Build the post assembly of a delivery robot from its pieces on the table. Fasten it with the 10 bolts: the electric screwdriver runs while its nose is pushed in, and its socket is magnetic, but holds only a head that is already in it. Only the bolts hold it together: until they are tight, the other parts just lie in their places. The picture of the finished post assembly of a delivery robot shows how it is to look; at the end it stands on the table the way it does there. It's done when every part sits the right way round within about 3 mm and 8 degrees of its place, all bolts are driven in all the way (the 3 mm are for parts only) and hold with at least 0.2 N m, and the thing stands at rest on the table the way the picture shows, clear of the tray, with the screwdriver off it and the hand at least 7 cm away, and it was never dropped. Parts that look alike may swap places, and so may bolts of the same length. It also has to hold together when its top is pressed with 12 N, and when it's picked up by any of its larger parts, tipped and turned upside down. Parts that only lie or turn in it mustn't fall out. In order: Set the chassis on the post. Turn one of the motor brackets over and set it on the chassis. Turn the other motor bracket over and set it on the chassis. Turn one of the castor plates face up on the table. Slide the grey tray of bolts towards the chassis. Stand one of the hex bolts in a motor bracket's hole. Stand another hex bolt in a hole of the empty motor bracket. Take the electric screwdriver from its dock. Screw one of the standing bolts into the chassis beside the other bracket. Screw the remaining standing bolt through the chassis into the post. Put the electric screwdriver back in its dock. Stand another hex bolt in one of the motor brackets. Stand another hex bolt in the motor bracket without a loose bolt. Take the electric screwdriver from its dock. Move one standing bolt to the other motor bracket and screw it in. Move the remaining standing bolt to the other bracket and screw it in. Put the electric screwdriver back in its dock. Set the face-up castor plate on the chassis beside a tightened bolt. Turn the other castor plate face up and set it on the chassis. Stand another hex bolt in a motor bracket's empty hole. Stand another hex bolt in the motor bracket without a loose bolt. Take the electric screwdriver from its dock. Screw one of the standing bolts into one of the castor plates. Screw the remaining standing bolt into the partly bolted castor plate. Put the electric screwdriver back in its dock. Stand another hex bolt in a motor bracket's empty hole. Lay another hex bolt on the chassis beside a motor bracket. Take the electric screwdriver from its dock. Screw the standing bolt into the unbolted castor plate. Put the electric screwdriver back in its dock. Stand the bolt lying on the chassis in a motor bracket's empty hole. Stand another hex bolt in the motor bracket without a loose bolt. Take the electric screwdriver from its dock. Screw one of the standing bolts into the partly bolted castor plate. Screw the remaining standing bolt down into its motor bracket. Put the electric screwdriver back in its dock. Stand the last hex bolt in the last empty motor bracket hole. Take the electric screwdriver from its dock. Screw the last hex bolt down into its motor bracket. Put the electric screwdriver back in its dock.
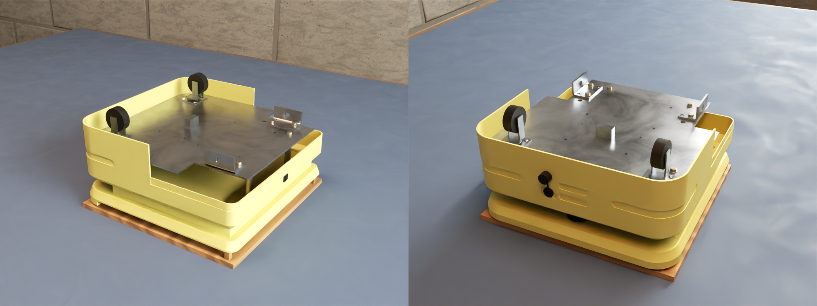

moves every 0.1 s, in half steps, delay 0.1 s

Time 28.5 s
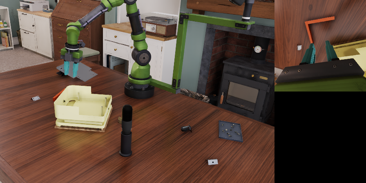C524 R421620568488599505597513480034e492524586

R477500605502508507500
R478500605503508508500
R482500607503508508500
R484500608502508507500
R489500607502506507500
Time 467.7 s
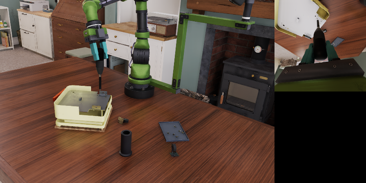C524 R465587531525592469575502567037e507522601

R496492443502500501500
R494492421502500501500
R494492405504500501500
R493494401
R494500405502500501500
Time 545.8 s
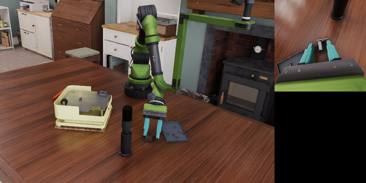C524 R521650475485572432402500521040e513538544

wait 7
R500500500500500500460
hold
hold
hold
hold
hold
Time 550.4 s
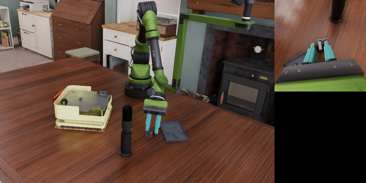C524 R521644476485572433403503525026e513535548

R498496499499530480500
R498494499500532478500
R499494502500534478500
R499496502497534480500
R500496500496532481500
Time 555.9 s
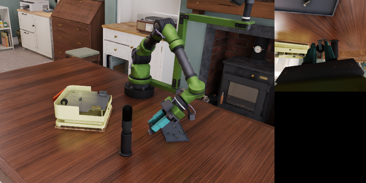C524 R521638476429570491528516405026e532550536

R499504502478528502500
R499504502480526503500
R499512502486518503500
R500520500
R500518500498502499500
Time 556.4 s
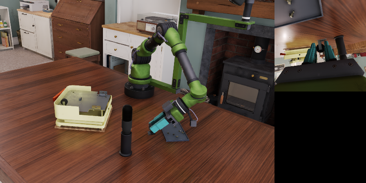C524 R521640477426567495507500400026e534553534

hold
R500502500500500500500
hold
hold
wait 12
R500504500
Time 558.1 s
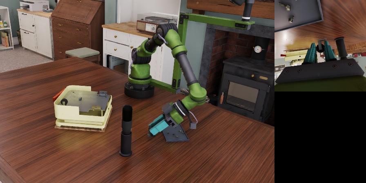C524 R521642477426567495506500400026e535555533

R500508500
R500512500
R501512498
R500512500501500498500
R500512500
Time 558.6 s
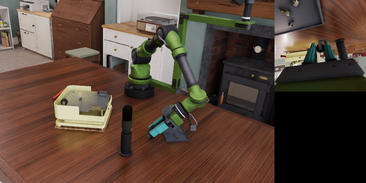C524 R521644477426567495506500400026e535556532

R500512500
R500510500
R500508500
R500506500
R500504500
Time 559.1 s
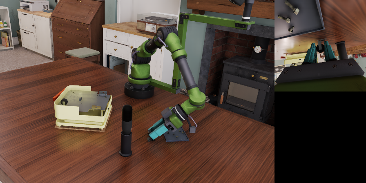C524 R521647477426567495506500400026e535558531

R500504500
R500506500
R500500500
hold
hold
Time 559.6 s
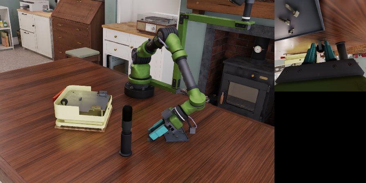C524 R521648477426567495506500400026e535558531

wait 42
R500500500500500500515
R500500500500500500508
hold
hold
hold
hold
R504490500
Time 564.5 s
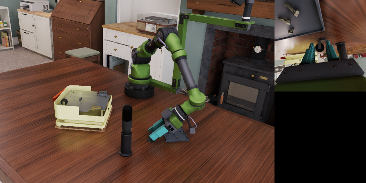C524 R521648477426567495506500400034e535558531

R513470501
R517460500503498499500
R516466502506494496500
R512478502512488492500
R506484500518480488500
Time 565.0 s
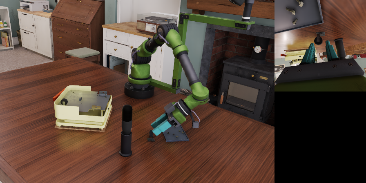C524 R524641477427569495508502400034e535554534

R502486501520476486496
R502484501521474485500
R501486503519474484500
R499486504518474486506
R497486503518474486500
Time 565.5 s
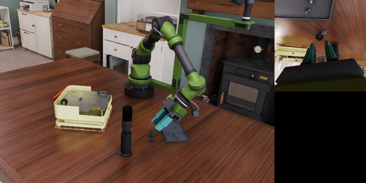C524 R525637477438578493530516406030e529548537

R497486501517472485500
R497486501517472485500
R499486504515472484500
R497486503515470484500
R495486502514470486500
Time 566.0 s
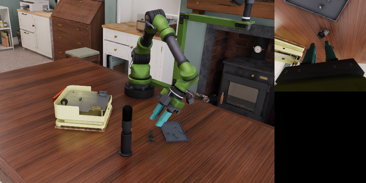C524 R524633478451587492556524420030e521542541

R497486503512470485500
R497486503512470485500
R495484502510468487500
R497484503510468487500
R497486503510468487500
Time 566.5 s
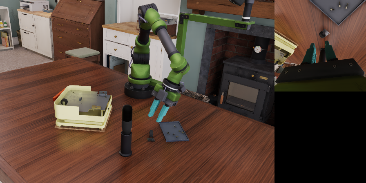C524 R523629479466594490579522443030e513537545

R497486503508468486500
R497486503506468485500
R497484503506468485500
R495486502505466487500
R495486502503466486500
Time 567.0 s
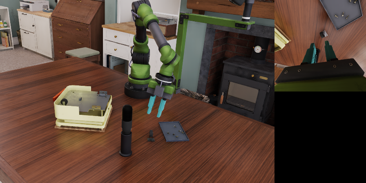C524 R522625480482598489594514470030e506534550

R495488502503468486500
R495492502501468487500
R496500500500470489500
R498510499499478491500
R501520498500486494500
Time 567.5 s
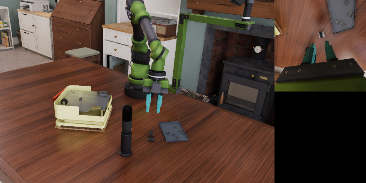C524 R521623480497599487600503500030e500532554

R501528496
R500528496
hold
hold
hold
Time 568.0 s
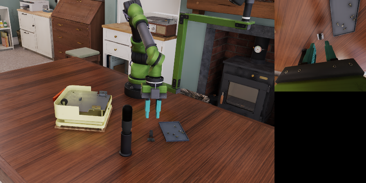C524 R521628479501599487600500506030e498534551

hold
Re538490506
hold
hold
hold
hold
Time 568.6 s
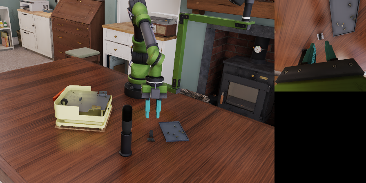C524 R521628479501599487600500506030e503533552

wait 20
R500502500
R501516498
R501534498
R501550498500502500500
R501558496500504500500
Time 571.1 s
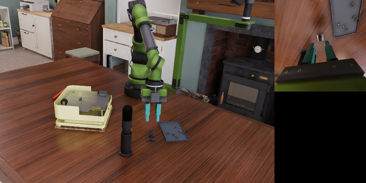C524 R521633479501599487600500506030e502534550

R502562494
R500560494
R498548495
R500534496
R501518496
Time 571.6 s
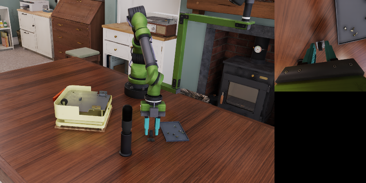C524 R521648478501599487600500504030e503540542

hold
R500500500
hold
Re508496501
hold
hold
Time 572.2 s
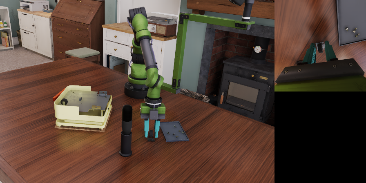C524 R521649477501599487600500504030e503541541

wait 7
R500500500500500500470
hold
hold
hold
hold
hold
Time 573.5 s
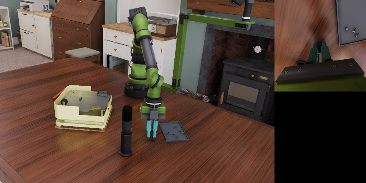C524 R522649478501599487600500504013e504541541

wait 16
R500492500
R500470500500502500500
R492446503500508500500
R474434511501522498500
R457434522503532497500
R443440530504536495500
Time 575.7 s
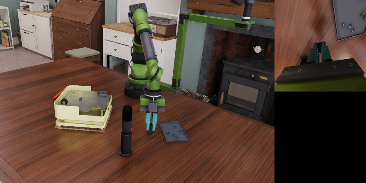C524 R519640479500599487600499497013e503536547

R437448536504538495500
R431456540504538495500
R428460541503538497500
R427464540503538497500
R426470542503538497500
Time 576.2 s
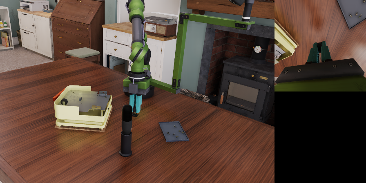C524 R500625489500599490591496460013e501528563

R425474544503538497500
R425476548505538498500
R425478548505538498500
R425482548503538497500
R425484548503538499500
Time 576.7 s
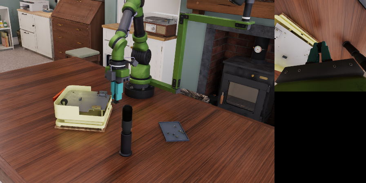C524 R483619500500600493574495433013e500525571

R425486550503538499500
R425490550504538500500
R426492553504538500500
R426492553503538499500
R425494555503538499500
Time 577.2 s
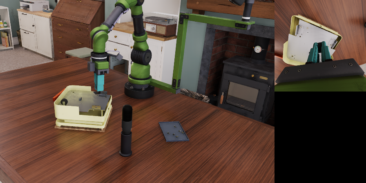C524 R463616514499600496546497411013e499524576

R427498555504538500500
R427502555504536500500
R429506556503536499500
R432510555503538499500
R441516548502534501500
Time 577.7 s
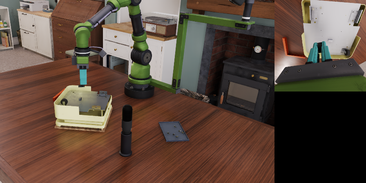C524 R442616530500600499510499400013e494525577

R453524538504526501500
R474530522502516501500
R491528507
R499516502500502500500
hold
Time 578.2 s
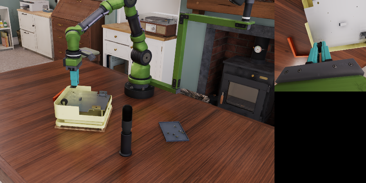C524 R434622537500600500493500400013e490526575

hold
hold
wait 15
R500504500
R500508500
R500510500
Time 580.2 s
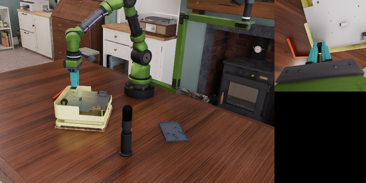C524 R434623537500600500492500400013e489526575

R500510500
R500510500
R500510500
R498510499
R498510499
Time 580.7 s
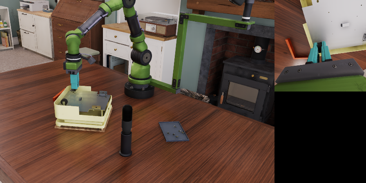C524 R433625537500600500492500400013e488527574

R500510500
R502508501
R500506500
R500506500
R500508500
